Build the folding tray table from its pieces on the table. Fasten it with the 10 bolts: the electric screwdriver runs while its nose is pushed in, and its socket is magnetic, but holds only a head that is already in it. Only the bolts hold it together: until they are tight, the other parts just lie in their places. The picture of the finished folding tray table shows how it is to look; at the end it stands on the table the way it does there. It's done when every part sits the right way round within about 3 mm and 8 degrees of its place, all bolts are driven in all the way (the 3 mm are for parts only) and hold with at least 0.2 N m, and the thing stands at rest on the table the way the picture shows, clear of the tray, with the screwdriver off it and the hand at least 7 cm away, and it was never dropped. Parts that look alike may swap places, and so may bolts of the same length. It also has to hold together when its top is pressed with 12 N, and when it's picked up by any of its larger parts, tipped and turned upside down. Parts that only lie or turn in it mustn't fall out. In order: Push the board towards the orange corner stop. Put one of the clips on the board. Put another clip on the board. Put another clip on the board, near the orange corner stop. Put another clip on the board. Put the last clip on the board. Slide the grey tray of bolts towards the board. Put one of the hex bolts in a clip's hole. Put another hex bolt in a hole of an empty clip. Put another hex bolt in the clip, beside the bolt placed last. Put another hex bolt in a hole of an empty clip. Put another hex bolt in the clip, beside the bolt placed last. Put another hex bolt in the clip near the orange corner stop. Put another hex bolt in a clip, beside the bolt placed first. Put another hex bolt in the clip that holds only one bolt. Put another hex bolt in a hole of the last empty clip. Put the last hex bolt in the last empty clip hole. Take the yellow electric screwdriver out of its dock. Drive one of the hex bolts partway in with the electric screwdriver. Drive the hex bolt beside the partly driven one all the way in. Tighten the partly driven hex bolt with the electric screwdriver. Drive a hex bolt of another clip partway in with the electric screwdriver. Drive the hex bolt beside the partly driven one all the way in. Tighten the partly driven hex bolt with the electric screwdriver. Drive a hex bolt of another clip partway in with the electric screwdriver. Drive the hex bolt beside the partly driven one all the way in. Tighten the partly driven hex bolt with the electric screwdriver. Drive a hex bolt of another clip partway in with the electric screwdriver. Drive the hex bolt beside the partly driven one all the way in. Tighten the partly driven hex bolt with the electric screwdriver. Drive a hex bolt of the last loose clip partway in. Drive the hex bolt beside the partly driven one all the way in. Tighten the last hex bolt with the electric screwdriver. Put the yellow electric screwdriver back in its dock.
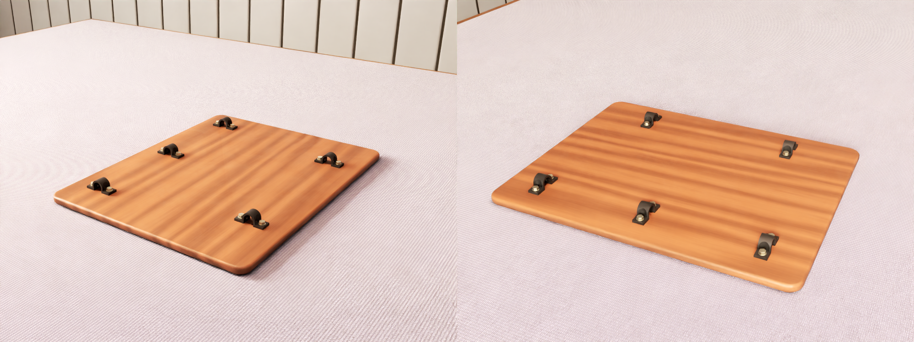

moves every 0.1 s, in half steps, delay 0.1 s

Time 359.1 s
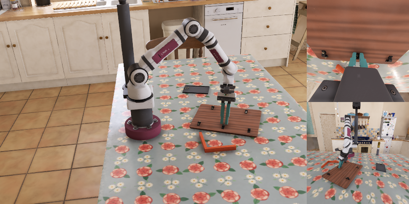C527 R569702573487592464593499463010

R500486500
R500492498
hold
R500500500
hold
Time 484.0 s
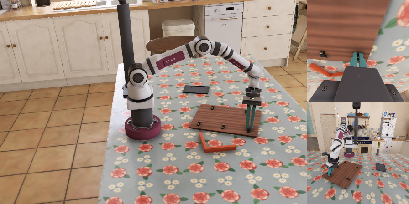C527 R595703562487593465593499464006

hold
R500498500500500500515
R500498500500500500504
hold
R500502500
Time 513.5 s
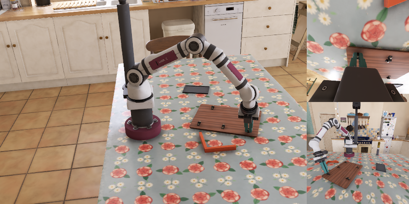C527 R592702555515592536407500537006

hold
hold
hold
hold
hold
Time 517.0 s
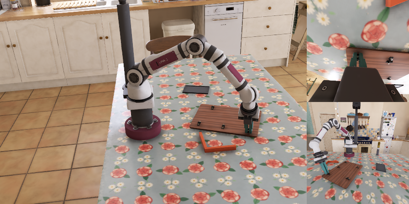C527 R592703555515592536407500537006

hold
hold
R500502500
R500500500
R500498500
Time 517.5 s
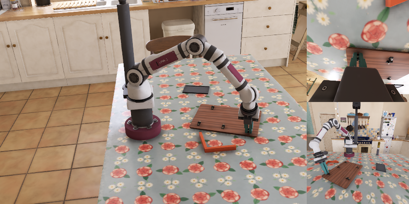C527 R592703555515592536407500537006

hold
R500496500500500500514
R500498500500500500505
hold
hold
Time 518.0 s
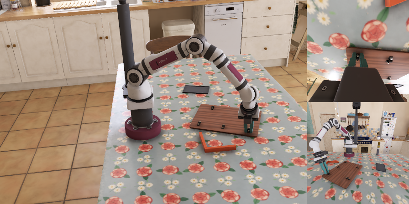C527 R592703555515592536407500537011

R500502500
hold
R500500500
R500494500
R500488500
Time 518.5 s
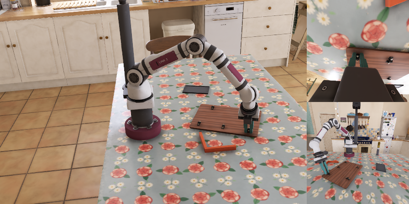C527 R592703555515592536407500537011

R500484500
R500482500
R500484500
R500488500
hold
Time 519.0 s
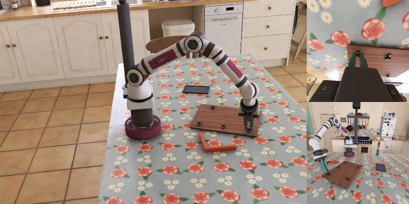C527 R592699555515592536407500537011

hold
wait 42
R499496506500496500500
R495490515498492500505
R488482533494482501500
R485478554492470502500
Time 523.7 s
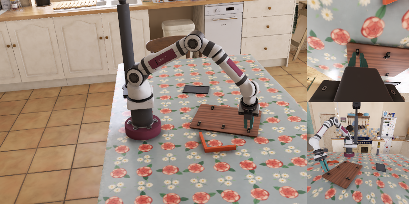C527 R592698557514592536406500534011

R477478576490456502500
R469476590486446503503
R464472595486440501500
R462470594486438501504
R458470592485436499500
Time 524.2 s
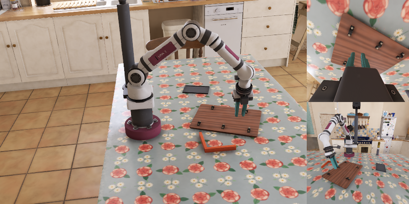C527 R585691576500596528400502495019

R456470593485434497503
R453470591485432495500
R453470589486432493503
R451470588488432490500
R449470588490430490504
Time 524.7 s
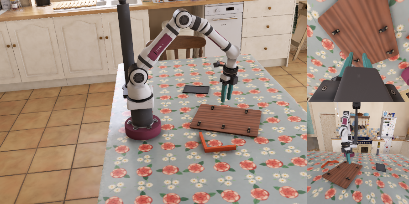C527 R574684600494599510420501439029

R444470585491428487500
R439470582491428486503
R435468581495426485500
R435466581497424484504
R435466581498422482500
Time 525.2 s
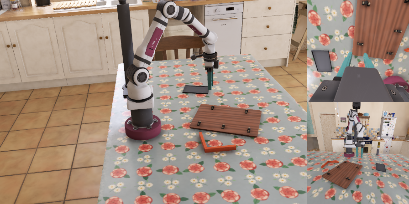C527 R558675622505600500473501404036

R432466579502422481503
R432468577507422482500
R430470576509420484503
R423470573509420486500
R421470571512422487504
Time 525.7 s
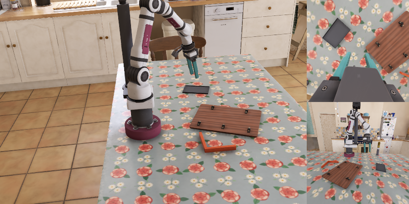C527 R538666644521597513549501413046

R422472567514424489500
R427476562514428491503
R432480559515434493500
R438480556515438495503
R443480548516444497500
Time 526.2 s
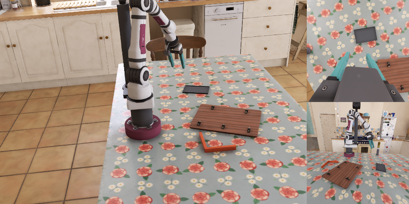C527 R519659660516592536591500459056

R446480544514448499504
R447482541513450502500
R445480540513450502503
R441482541515450501500
R437482543515448503500
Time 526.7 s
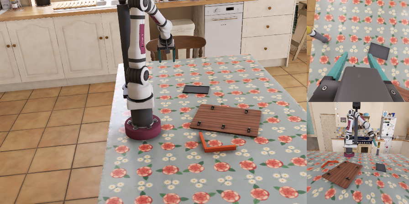C527 R505655670498587549600500504063

R430482547516444507500
R421478551516438509503
R413474553518434509500
R406472550518430511500
R399474547517430515500
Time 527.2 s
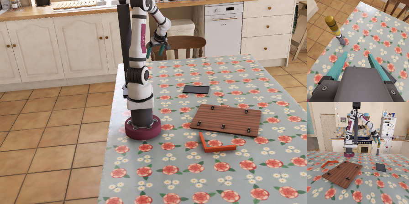C527 R487650681471581551587500549066

R395476546516430517500
R392478542514432518500
R393478538512434518500
R404480528508442517500
R420484520505454515500
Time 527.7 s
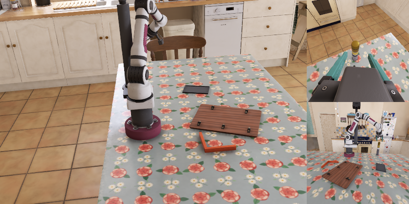C527 R460644692435570530542500591066

R442488514504468511500
R463494510504480507500
R483498506503490505500
hold
hold
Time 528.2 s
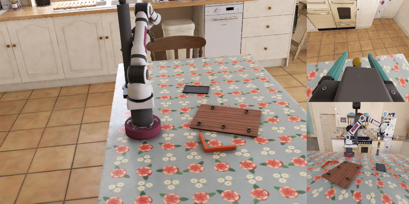C527 R446642695424564512515500599066

hold
hold
hold
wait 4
R498506500
R498514498500500500497
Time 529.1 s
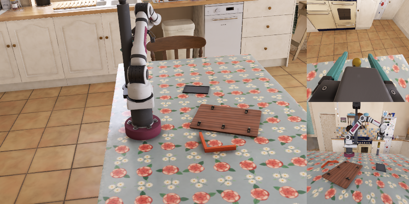C527 R446642696424564512516500599066

R498528498500500500507
R498542500500500500490
R498556502500500500495
R498564502500500500494
R498566500
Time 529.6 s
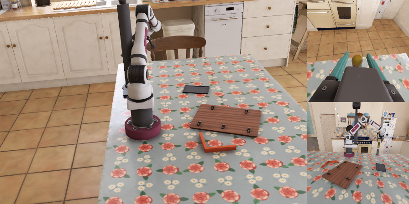C527 R446654696424564512515500599058

R496562499
R497556496500502498500
R500546498
R502532500
R502522500
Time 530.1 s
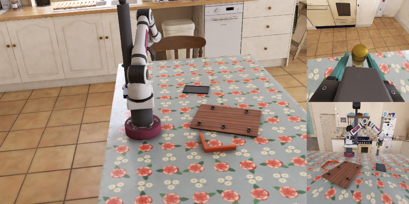C527 R445667695424564512516500599054

R502512500
hold
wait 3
R500500500500500500460
R500500500500500500460
R500500500500500500460
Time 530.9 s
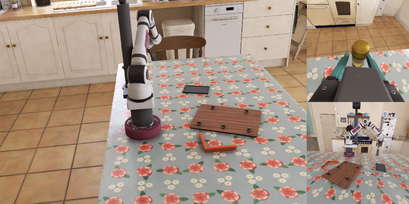C527 R445669695424564512516500599054

R500500500500500500460
R500500500500500500490
R500500500500500500490
R500500500500500500490
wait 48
R500498500
R500490500
R500476500
R500458500
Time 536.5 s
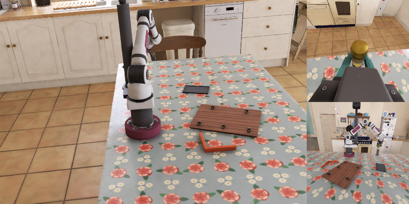C527 R445668695425564513516500599036

R502442500
R502436498
R500434498
R500436500
R500436502
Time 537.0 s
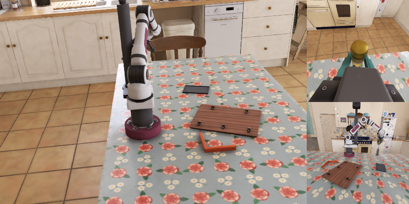C527 R446653695425565513516500599036

R500436500
R504440497
R514452491
R527464484
R538476476500504500500
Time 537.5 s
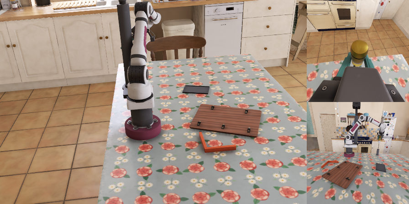C527 R447639694425564513516500599036

R548480486500512500500
R556478513500526500500
R561474541498542500500
R570470561500556500500
R577466568500564500500
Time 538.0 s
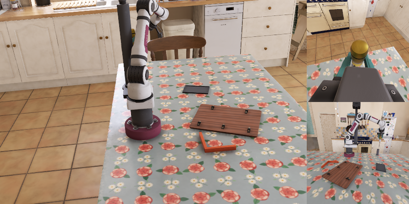C527 R460633695428564526534500594036

R582464563502566500500
R587466554502568500500
R589470545502568500500
R593476536500568500500
R595480527500568500500
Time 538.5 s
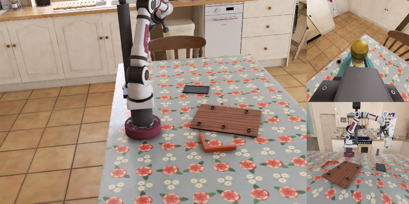C527 R481625710453564561580501560036

R595484515502566500500
R589488504502562498500
R580492494500556498500
R567496490500550500500
R557496488502544500500
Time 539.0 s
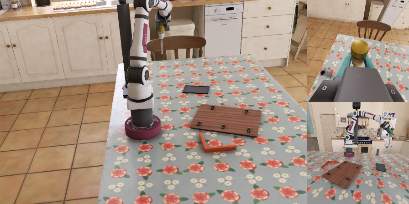C527 R506621713496564577600501505036

R550498486500540498500
R546498485500534498500
R540500486502530500500
R534502485502528500500
R531502483500528500500
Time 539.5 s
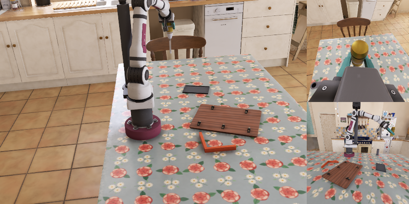C527 R517621710520563575596502474036

R529502484500526500500
R531504481500526500500
R531506479500526498500
R532508477500528498500
R535510472500530500500
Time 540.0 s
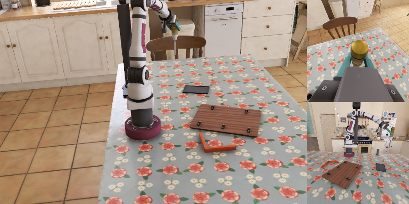C527 R524623706534563569589502454036

R539512463500536500500
R543516452498542500500
R547522441498550498500
R549530431500558498500
R549532419502564498500
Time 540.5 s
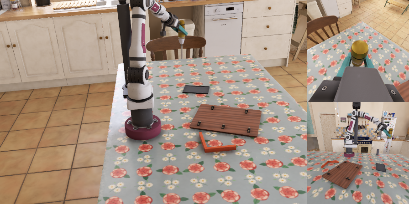C527 R536628693558564550565502424036

R540534408500566498500
R529542400500566498500
R515548395500566498500
R507552393498564500500
R501554394498562500500
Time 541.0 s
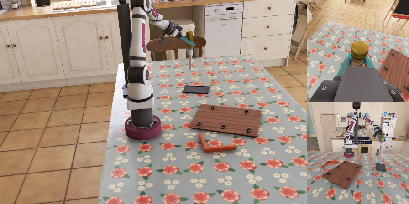C527 R544637672576563515518503402036

R493558395498562500500
R483558397498560500500
R475556399498556500500
R472558404498552500500
R468560413498548500500
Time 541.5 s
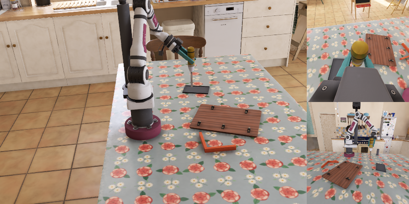C527 R542652645573563475465502406036

R470556431498538500500
R479550455498524500500
R489542476498514502500
R496532491
R499522496
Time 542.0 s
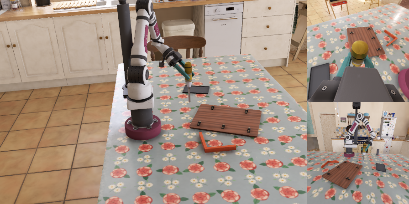C527 R537666630563563454440501420036

R500514500
R500508502
hold
hold
hold
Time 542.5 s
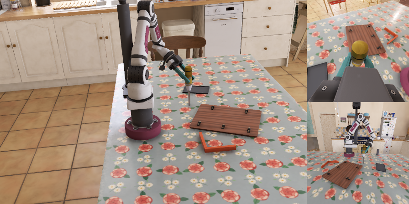C527 R537670629562563453439501421036

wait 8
R500500500
hold
R500500500
R498500500
hold
R500502500
R500500500
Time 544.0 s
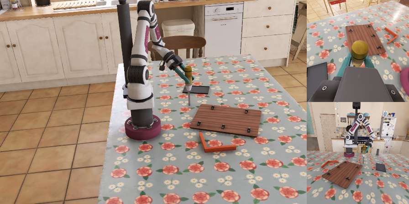C527 R537670629562563453439501421036

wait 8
R500500500500500500509
hold
hold
hold
hold
hold
hold
hold
R500500500502500502500
